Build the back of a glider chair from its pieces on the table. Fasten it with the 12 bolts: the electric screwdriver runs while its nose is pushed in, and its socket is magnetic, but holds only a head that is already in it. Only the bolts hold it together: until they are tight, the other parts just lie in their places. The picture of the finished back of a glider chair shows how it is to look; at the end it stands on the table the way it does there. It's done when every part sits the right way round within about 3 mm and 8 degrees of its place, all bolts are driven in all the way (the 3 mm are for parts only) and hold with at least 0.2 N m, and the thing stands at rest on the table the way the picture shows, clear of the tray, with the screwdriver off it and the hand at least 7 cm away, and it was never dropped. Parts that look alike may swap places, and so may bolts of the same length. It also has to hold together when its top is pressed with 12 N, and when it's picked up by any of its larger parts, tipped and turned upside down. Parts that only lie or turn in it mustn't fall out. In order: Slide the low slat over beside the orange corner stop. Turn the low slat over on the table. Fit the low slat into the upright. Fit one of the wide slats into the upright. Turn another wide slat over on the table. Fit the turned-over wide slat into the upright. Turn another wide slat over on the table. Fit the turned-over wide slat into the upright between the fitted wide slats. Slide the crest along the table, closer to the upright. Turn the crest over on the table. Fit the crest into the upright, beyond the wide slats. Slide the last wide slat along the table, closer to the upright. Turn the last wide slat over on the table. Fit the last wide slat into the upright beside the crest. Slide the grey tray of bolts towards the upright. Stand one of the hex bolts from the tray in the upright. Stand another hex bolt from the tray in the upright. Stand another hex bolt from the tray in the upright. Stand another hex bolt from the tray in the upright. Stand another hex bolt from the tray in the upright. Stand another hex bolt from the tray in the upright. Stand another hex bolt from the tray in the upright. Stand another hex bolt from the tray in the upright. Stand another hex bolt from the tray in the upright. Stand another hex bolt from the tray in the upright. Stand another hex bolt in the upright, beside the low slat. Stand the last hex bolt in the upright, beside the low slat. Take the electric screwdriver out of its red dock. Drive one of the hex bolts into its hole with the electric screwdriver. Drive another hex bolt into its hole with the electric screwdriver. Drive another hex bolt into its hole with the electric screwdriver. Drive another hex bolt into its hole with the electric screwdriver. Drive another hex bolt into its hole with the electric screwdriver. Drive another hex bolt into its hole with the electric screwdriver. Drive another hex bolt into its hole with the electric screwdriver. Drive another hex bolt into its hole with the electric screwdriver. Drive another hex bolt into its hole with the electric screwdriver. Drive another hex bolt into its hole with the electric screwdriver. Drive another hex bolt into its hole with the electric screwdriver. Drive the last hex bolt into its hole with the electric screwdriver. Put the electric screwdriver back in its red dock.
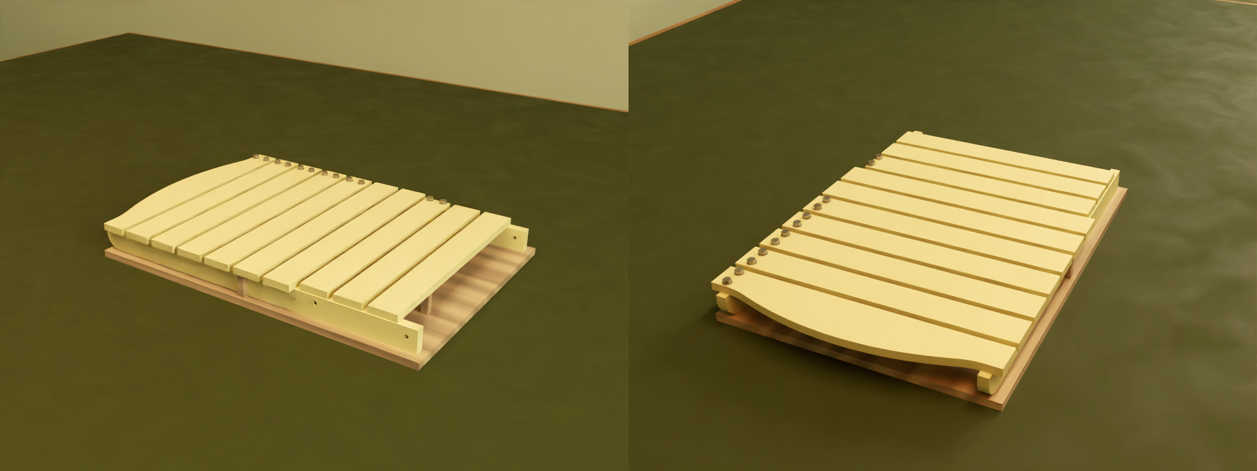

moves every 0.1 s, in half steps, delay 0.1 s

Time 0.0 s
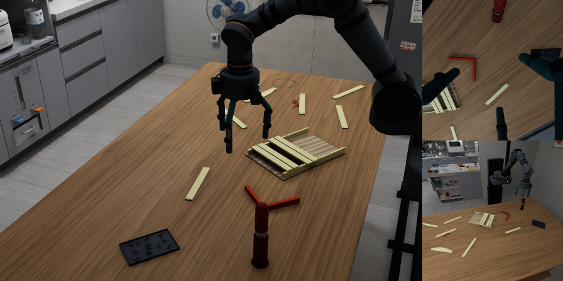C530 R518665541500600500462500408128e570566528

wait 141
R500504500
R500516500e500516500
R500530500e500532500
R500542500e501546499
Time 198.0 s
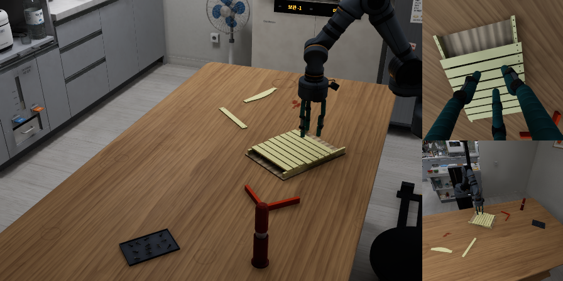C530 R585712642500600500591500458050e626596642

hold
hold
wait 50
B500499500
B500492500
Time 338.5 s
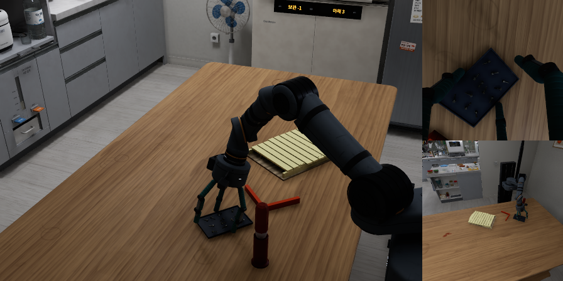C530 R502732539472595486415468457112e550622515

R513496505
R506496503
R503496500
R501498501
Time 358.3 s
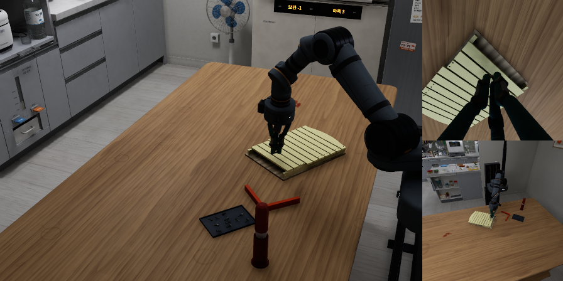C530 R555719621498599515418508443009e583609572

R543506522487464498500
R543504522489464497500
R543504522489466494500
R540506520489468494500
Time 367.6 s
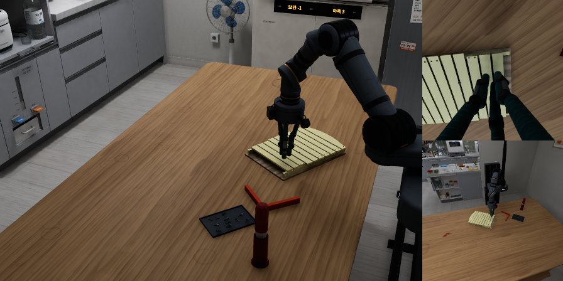C530 R559720613498600503471502404014e585606575

R434502419503484506500
R433500418504482504500
R432500416505482506500
R432500419504482507500e475502436
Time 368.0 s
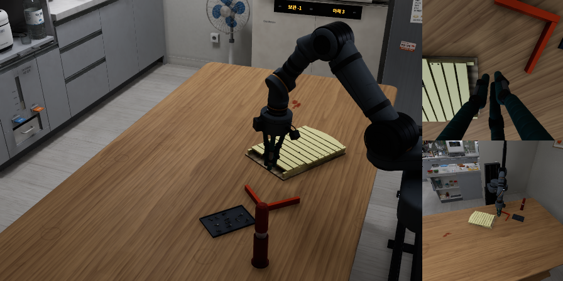C530 R545720595494600506484504401014e579604562

R433500420503482506500
R432500419503482506500
R430500420504482507500
R431496422504482507500
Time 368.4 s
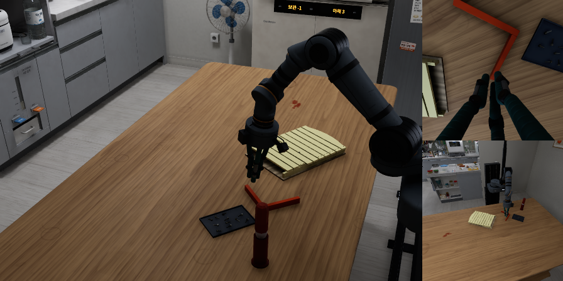C530 R530720578488599507497507400014e573605548

R433494423501482507500
R431496422501484507500
R431500422503484509500
R431504422503482509500
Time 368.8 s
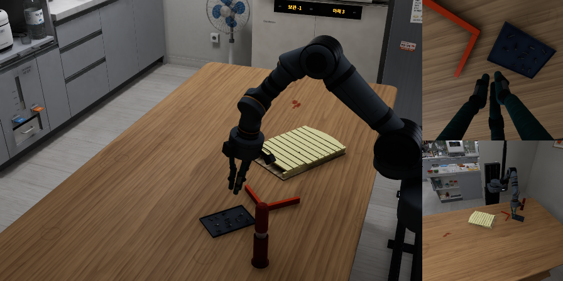C530 R515719561483598508509509401014e567607537

R436510426501482507500
R445522433501484507500
R456530445500488506500
R471528461501492504500
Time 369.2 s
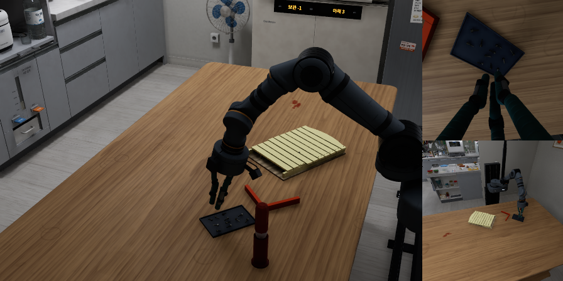C530 R502722545477597507521512403014e561611528

R484520480
R493510493500498503500
hold
hold
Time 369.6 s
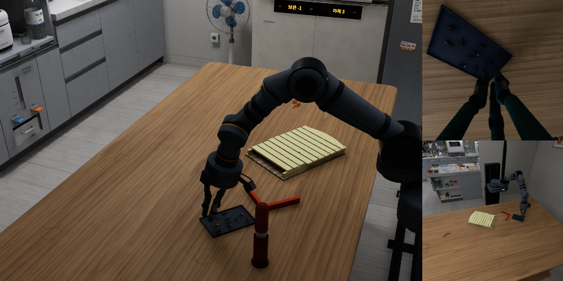C530 R497726539475597507525513404014e558615525

hold
hold
hold
hold
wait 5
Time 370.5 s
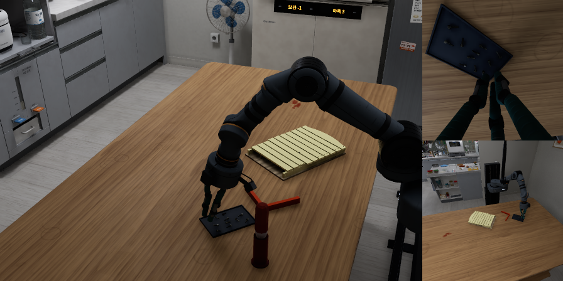C530 R497726539475597506525513404014e558615525

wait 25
R503502500
R506504497
R511510497
R516514496500498500500
R516516496
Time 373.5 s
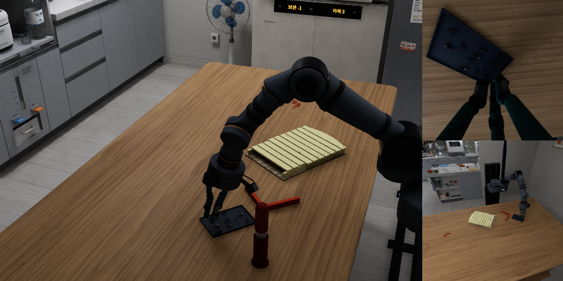C530 R499728539475597506525513404014e559615525

R516516496
R511516497
R506514497
R501510499
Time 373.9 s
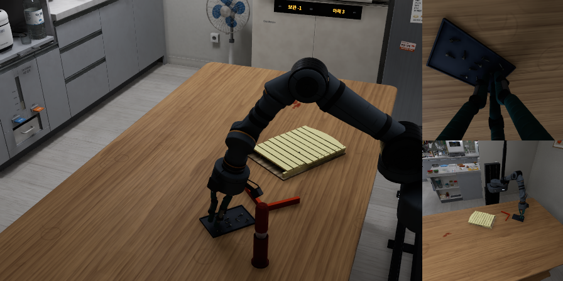C530 R502731538475597506526513404014e559615525

R501508499
R500504500500498500500
R500502500
hold
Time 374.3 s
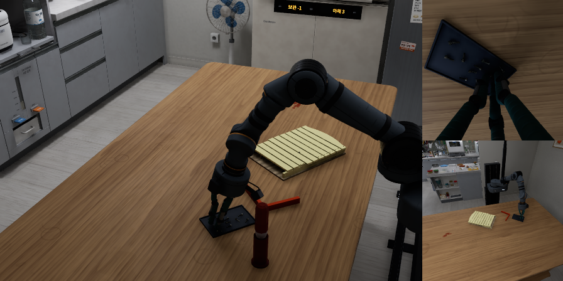C530 R502733538475597506526513404014e558616525

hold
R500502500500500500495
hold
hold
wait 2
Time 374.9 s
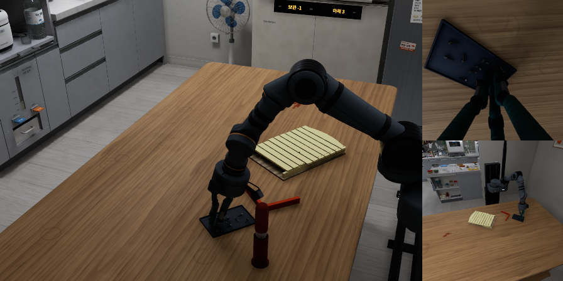C530 R502733538475597506526513404010e558617525

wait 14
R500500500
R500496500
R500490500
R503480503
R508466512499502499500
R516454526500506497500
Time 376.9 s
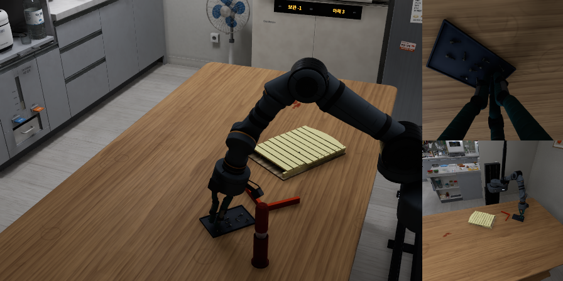C530 R502731538475597506526513404010e559615525

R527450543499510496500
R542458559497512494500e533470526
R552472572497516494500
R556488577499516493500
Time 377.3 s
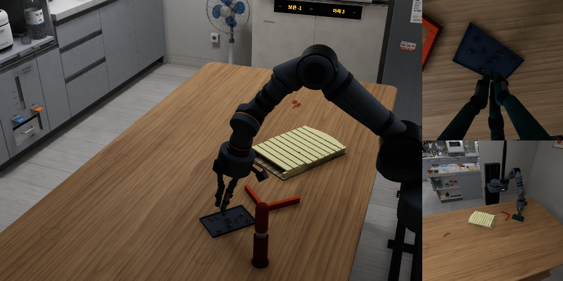C530 R508721547478597506520511403011e565608529

R560498581497518491500
R560502584497518491500
R560502584499518493500
R560498581497518494500
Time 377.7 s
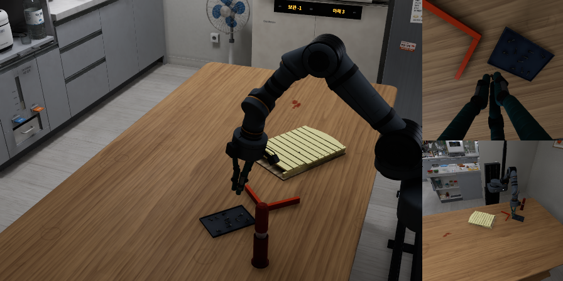C530 R521719564483598507508509401010e570605539

R560498581496518493500
R560500584496518493500
R561502582497520494500
R561502582497520494500
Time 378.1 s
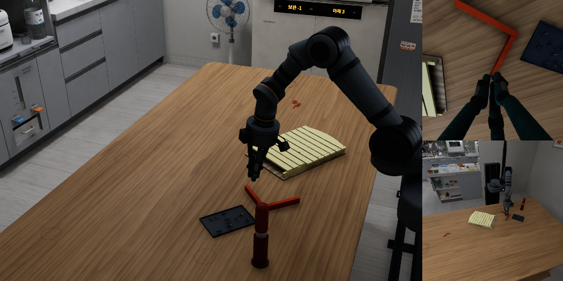C530 R534719582489599506495506400010e575604551

R560502581496518493500
R560504584496518493500
R561504585496518493500
R561500585496518496500
